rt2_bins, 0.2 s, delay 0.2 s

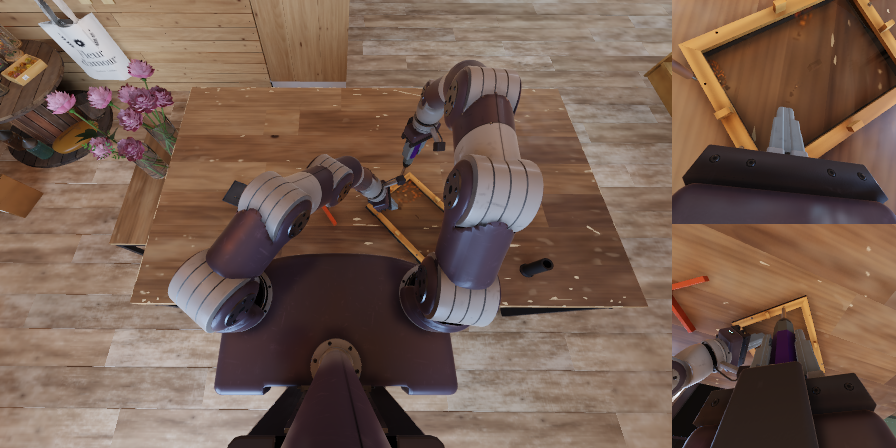R 538 -247 204, 1 1 -100, 51 -86 -1, 31. L 426 -213 30, 0 -58 -82, -100 0 0, 0. Base. Head 0 68. Camera 1 -2 912, 37 0 -93, 0 -100 0

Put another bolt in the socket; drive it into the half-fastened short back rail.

0 127 128 124 128 128 128 254 128 128 128 128 128 128 255 128 128 128 128 128
